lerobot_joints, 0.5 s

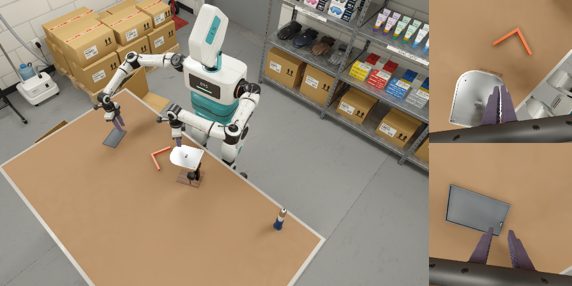R joints 56 75 -74 78 -85 75 -114, 402 -500 41, -7 17 -98, -92 -40 0, 36. L joints 91 15 -82 96 -88 98 -150, 417 10 238, 0 0 -100, -78 -63 0, 5. Torso joints 381. Base. Camera 1201 757 1615, -51 -34 -79, -55 84 0
{"right_j1.pos": 55.7, "right_j2.pos": 74.5, "right_j3.pos": -74.1, "right_j4.pos": 77.5, "right_j5.pos": -85.1, "right_j6.pos": 75.1, "right_j7.pos": -113.8, "right_grip.pos": 28, "left_j1.pos": 91.3, "left_j2.pos": 14.9, "left_j3.pos": -82.4, "left_j4.pos": 96.1, "left_j5.pos": -87.6, "left_j6.pos": 97.8, "left_j7.pos": -149.8, "left_grip.pos": 4, "t1.pos": 381.2, "forward.pos": 0.0, "left.pos": 0.0, "turn_left.pos": 0.0}

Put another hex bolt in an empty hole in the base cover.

{"right_j1.pos": 55.6, "right_j2.pos": 74.6, "right_j3.pos": -74.1, "right_j4.pos": 77.8, "right_j5.pos": -85.3, "right_j6.pos": 74.9, "right_j7.pos": -113.7, "right_grip.pos": 28, "left_j1.pos": 91.0, "left_j2.pos": 14.9, "left_j3.pos": -82.6, "left_j4.pos": 96.2, "left_j5.pos": -88.0, "left_j6.pos": 97.5, "left_j7.pos": -149.7, "left_grip.pos": 0, "t1.pos": 381.2, "forward.pos": 0.0, "left.pos": 0.0, "turn_left.pos": 0.0}
